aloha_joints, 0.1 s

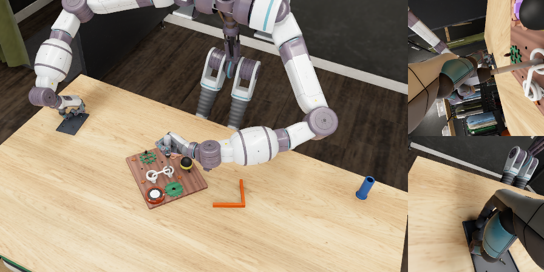R joints 83 66 -95 77 -74 94 37, 495 -565 762, -9 -6 -99, -89 46 5, 1, tips 24 43 133, 27 74 135, 9 55 93. L joints 65 45 -69 102 -42 35 22, 644 -42 919, 60 -73 -33, 74 66 -13, 0, tips 84 -118 98, 31 -42 81, 7 -44 71. Torso joints 503. Base. Camera 1550 543 2149, -64 -26 -72, -42 90 5
[1.135, 0.779, -1.212, 1.776, -0.739, 0.615, 0.384, 0.00, 0.084, -0.118, 0.098, 0.031, -0.042, 0.081, 0.007, -0.044, 0.071, 1.443, 1.150, -1.651, 1.341, -1.290, 1.639, 0.644, 0.01, 0.024, 0.043, 0.133, 0.027, 0.074, 0.135, 0.009, 0.055, 0.093, 0.503, 0.000, 0.000, 0.000]

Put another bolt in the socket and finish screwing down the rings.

[1.139, 0.778, -1.217, 1.774, -0.742, 0.614, 0.391, 0.00, 0.084, -0.118, 0.098, 0.031, -0.044, 0.078, 0.008, -0.049, 0.069, 1.441, 1.149, -1.652, 1.337, -1.289, 1.639, 0.642, 0.00, 0.024, 0.047, 0.133, 0.027, 0.069, 0.135, 0.009, 0.055, 0.093, 0.503, 0.000, 0.000, 0.000]
